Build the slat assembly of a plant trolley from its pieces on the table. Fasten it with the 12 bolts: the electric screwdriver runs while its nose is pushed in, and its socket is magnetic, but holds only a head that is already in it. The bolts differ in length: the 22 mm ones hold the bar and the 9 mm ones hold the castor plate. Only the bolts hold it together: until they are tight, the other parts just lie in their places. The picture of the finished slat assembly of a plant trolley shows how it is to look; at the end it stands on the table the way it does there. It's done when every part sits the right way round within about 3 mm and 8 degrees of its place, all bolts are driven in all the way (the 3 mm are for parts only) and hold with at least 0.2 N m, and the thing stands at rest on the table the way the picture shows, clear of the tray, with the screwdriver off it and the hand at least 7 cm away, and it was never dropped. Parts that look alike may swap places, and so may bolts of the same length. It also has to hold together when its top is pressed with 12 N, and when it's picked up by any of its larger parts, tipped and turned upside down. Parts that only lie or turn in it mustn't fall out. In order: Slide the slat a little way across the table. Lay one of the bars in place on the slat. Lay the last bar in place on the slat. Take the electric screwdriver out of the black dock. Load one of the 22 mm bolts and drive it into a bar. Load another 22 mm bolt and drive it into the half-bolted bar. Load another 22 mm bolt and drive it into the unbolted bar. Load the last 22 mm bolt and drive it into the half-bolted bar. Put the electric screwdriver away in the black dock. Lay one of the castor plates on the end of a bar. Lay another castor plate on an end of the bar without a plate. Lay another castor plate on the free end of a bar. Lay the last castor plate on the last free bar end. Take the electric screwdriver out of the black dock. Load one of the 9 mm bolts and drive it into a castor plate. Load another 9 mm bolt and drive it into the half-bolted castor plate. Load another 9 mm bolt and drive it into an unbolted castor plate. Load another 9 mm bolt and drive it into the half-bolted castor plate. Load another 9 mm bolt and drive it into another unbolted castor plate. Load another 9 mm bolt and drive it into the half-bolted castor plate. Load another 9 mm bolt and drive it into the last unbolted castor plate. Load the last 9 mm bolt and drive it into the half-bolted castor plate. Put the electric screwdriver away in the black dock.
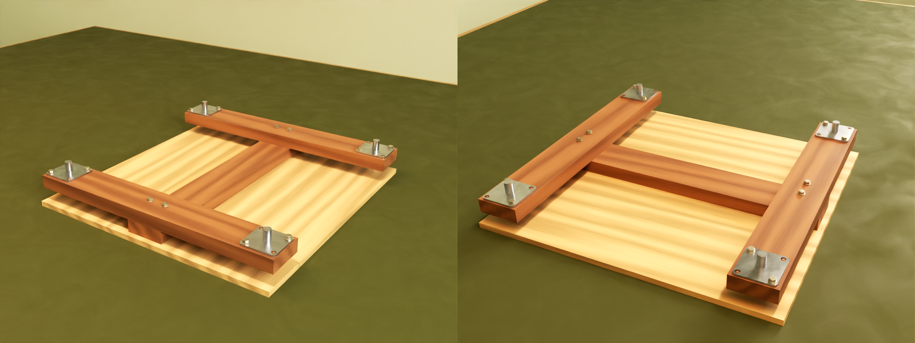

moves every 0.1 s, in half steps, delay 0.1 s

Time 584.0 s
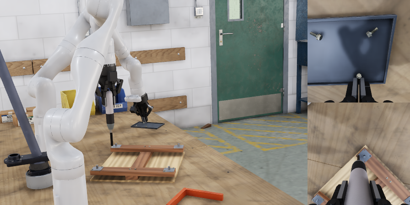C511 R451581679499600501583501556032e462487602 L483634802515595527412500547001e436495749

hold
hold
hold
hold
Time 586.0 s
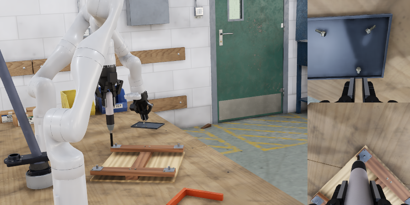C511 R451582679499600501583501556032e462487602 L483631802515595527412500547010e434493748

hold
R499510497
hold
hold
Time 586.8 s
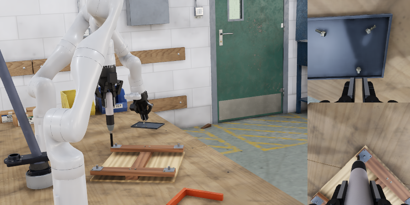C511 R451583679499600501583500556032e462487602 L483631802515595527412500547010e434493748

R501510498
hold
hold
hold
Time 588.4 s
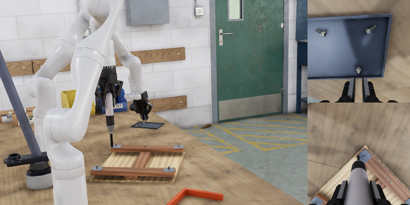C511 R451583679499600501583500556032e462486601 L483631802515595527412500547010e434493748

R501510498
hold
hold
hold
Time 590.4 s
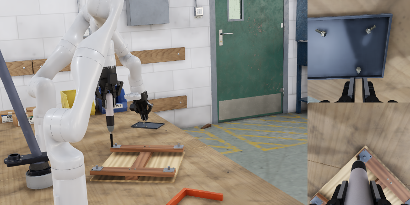C511 R451584679499600501583500556032e462487602 L483631802515595527412500547010e434493748

R499510497
hold
hold
R501510498
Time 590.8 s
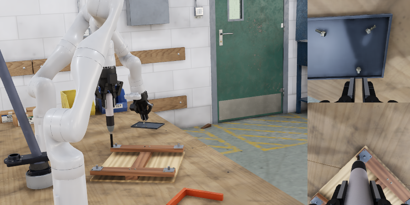C511 R451584679499600501583500556032e462487602 L483631802515595527412500547010e434493748

hold
hold
hold
hold
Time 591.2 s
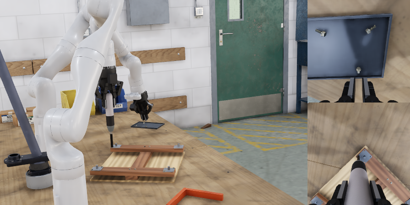C511 R451584679499600501583500556032e462487602 L483631802515595527412500547010e434493748

hold
hold
hold
hold
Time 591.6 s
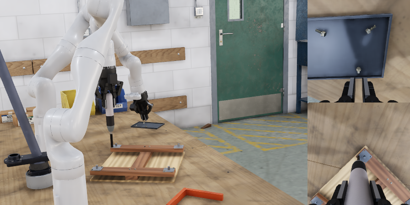C511 R451584679499600501583500556032e462487602 L483631802515595527412500547010e434493748

hold
hold
hold
hold
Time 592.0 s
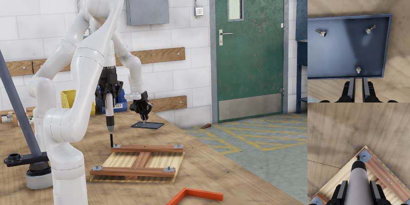C511 R451584679499600501583500556032e462487602 L483631802515595527412500547010e434493748

hold
hold
hold
hold
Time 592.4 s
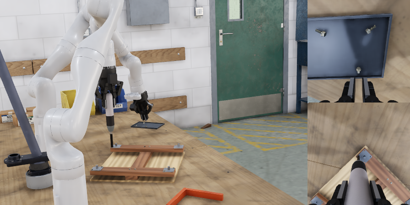C511 R451584679499600501583500556032e462487602 L483631802515595527412500547010e434493748

hold
hold
hold
hold
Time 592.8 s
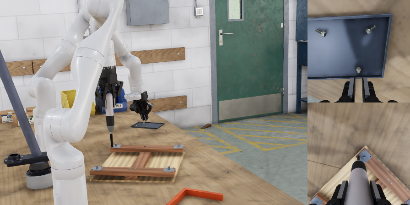C511 R451584679499600501583500556032e462487602 L483631802515595527412500547010e434493748

hold
hold
hold
hold
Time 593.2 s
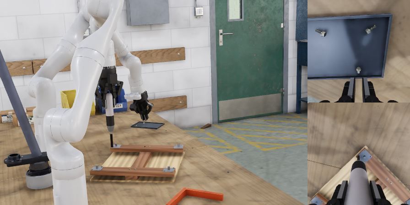C511 R451584679499600501583500556032e462487602 L483631802515595527412500547010e434493748

hold
hold
hold
hold
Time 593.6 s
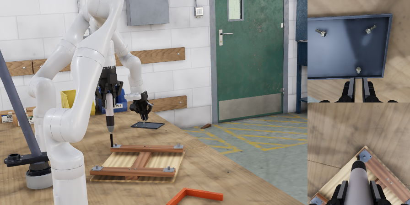C511 R451584679499600501583500556032e462487602 L483631802515595527412500547010e434493748

hold
L500500500500500500504
R501506498 L499502497492500503500
R500500500 L498504495484500508500e494514526
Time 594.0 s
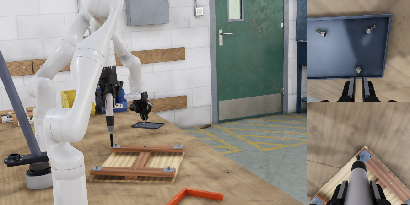C511 R451583679499600501583500556032e462487602 L483631801514596525412500547015e434493749

R501496503498496499500 L496506494480500511500
R499498502498490499500 L497508492478500512500
R500496500500490500500 L494508493476498512500
R501494498 L496506494478498511500
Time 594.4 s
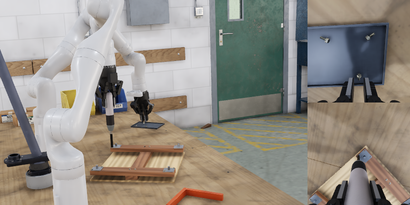C511 R451583679499600500580501560032e462487603 L482632800506599512412500547014e433497754

R500492500 L498508495484500508500
R500488500 L500512496
R499484502 L499512502
R500484500 L499510502
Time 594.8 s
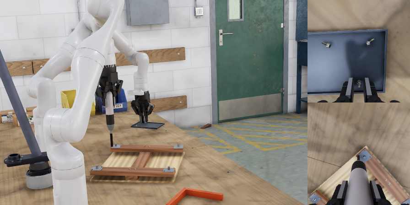C511 R452582679499600500580501561032e462487602 L482633799502600503412500547014e434502759

R500478500 L499504502
R504464500504502502500 L500502500500500500493
R519458497511512505500
R538466492518522508500
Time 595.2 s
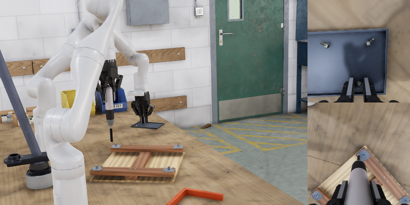C511 R453575679497600504582500558032e462484598 L482634799502600503412500547007e434503760

R552474489523528512500
R552478489526530515500
R554480490526532515500
R556482491525532517500
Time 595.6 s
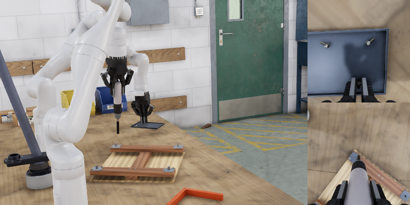C511 R464571677491597524592499538032e468476581 L482634799502600503412500547007e434503760

R554482490527530520500 L497500497
R552482489526530521500 L495498491
R549482490524528521500 L492498488
R547484491521526522500 L493496486
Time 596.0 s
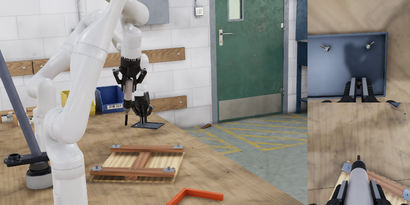C511 R475567674485588544598508518032e472472566 L481634797502600502412500547007e434502759

R540486493518520518500 L497498492
R530490495514514514500 L499502497500500500508
R516494498507508509500
hold
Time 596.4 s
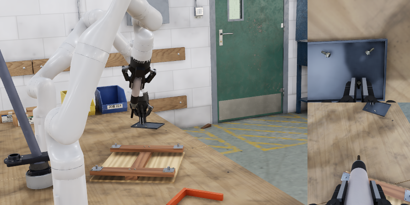C511 R482565673481582555598518508032e476473559 L480634796502600503412500547016e433501759

hold
hold
hold
hold
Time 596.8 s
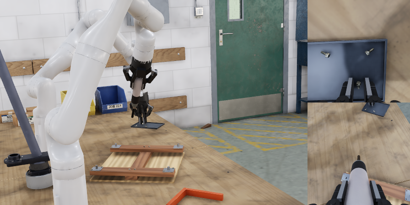C511 R482566673481582555598518507032e476473559 L480634796502600503412500547015e433501759

L503494503
L507486509
L507484514
L505486513
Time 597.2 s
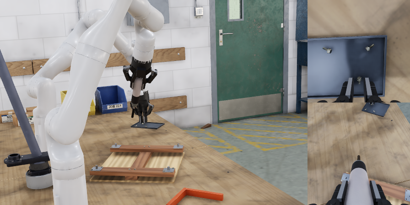C511 R482565673481582555598518508032e476473559 L481632798502600503412500547015e433501759

L505492509
hold
hold
hold
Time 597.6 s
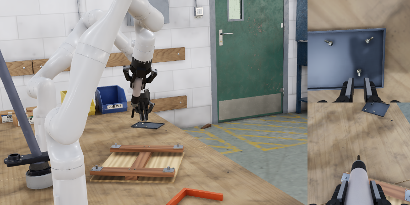C511 R482565673481582555598518508032e476473559 L482631799502600503412500547015e433501759

hold
hold
hold
hold
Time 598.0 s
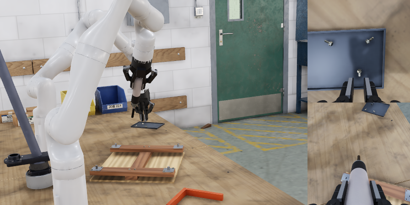C511 R482566673481582555598518508032e476473559 L482631799502600503412500547015e433501759

hold
hold
hold
hold
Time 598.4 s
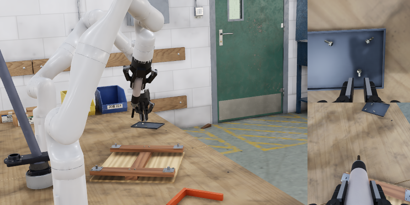C511 R482566673481582555598518508032e476473559 L482631799502600503412500547015e433501759

hold
hold
hold
hold
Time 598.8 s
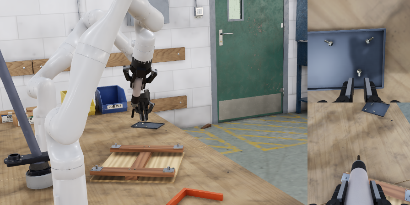C511 R482566673481582555598518508032e476473559 L482631799502600503412500547015e433501759

hold
hold
hold
hold
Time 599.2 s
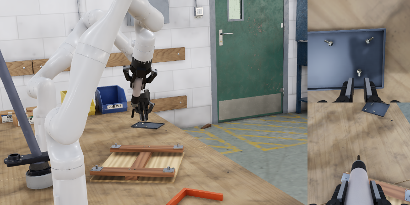C511 R482566673481582555598518508032e476473559 L482631799502600503412500547015e433501759

hold
hold
hold
hold
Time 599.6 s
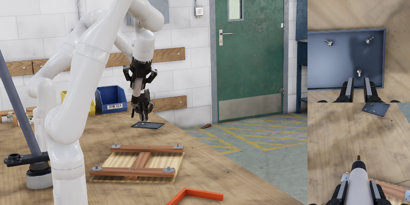C511 R482566673481582555598518508032e476473559 L482631799502600503412500547015e433501759

hold
hold
hold
hold
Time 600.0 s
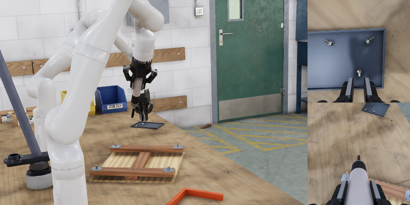C511 R482566673481582555598518508032e476473559 L482631799502600503412500547015e433501759

hold
hold
hold
hold
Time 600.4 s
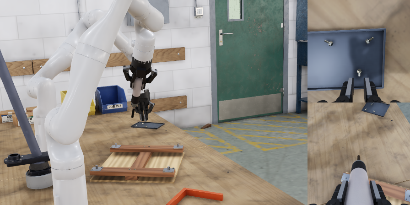C511 R482566673481582555598518508032e476473559 L482631799502600503412500547015e433501759

hold
hold
hold
hold
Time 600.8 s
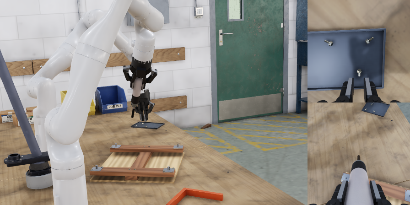C511 R482566673481582555598518508032e476473559 L482631799502600503412500547015e433501759

hold
hold
hold
hold
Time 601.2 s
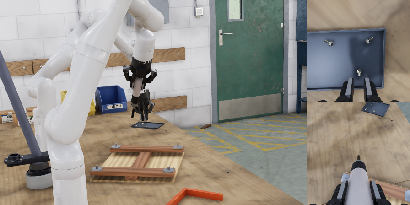C511 R482566673481582555598518508032e476473559 L482631799502600503412500547015e433501759

hold
hold
hold
hold
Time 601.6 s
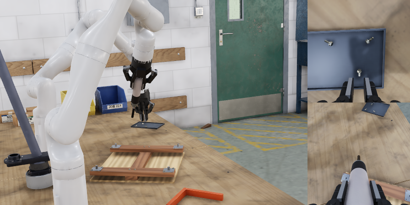C511 R482566673481582555598518508032e476473559 L482631799502600503412500547015e433501759

hold
hold
hold
hold
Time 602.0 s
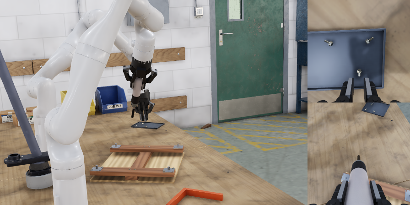C511 R482566673481582555598518508032e476473559 L482631799502600503412500547015e433501759

hold
hold
hold
hold
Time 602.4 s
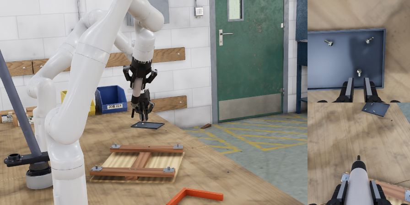C511 R482566673481582555598518508032e476473559 L482631799502600503412500547015e433501759

hold
hold
hold
hold
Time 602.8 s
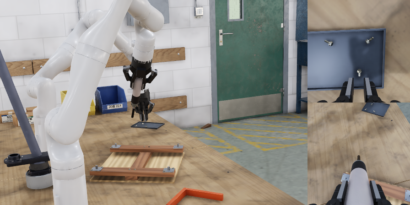C511 R482566673481582555598518508032e476473559 L482631799502600503412500547015e433501759

hold
hold
hold
hold
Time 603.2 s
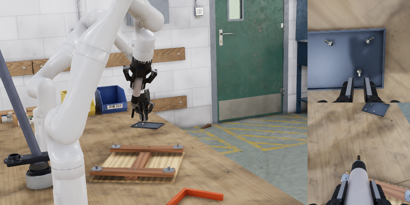C511 R482566673481582555598518508032e476473559 L482631799502600503412500547015e433501759

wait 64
L500500500500500500496
L497506501
L497510501
L498514499500500500506
L501512498
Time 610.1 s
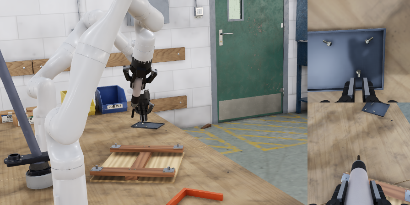C511 R482566673481582555598518508032e476473559 L482632799502600502412500547011e433502760

L500512500
L502508501
hold
L500502500
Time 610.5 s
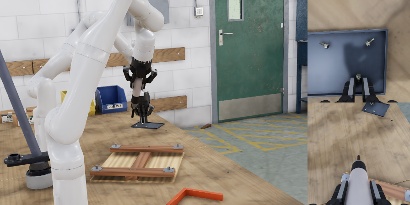C511 R482566673481582555598518508032e476473559 L482634799502600503412500547010e434503760

hold
L500502500500500500490
hold
hold
hold
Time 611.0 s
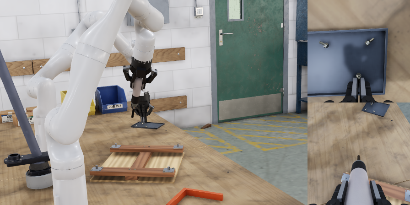C511 R482566673481582555598518508032e476473559 L482634799502600503412500547002e434503760

hold
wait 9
L501488498
L499468497
L498446484496494498500
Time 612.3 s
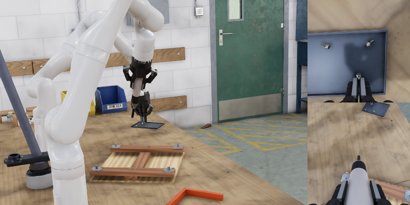C511 R482566673481582555598518508032e476473559 L482633799502600502412500547002e434503760

L493440460490486498500
L489454433484478498500
L486470414479472498500
L484484407475470498500
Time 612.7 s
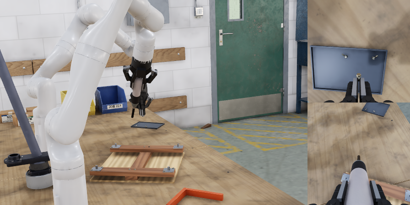C511 R482566673481582555598518508032e476473559 L480621786504600493406506532002e427493755

L484484407475470498500e478476485
L484484407474468500500
L482486406474468500500
L482486406473470502500
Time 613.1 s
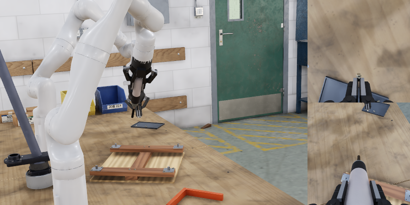C511 R482566673481582555598518508032e476473559 L476618766508597476401510508002e423488751

L484484407474470505500
L485484405474472506500
L484486407474472506500
L483486409474472506500
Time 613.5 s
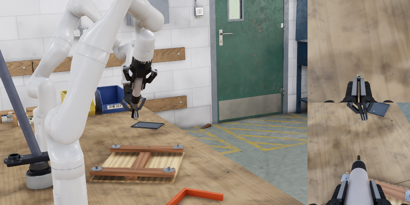C511 R482566673481582555598518508032e476473559 L473615745511591460401505484002e419484749

L484486407473472508500e490490492
L484484407472472510500
L484486407471474512500
L487490410474478511500
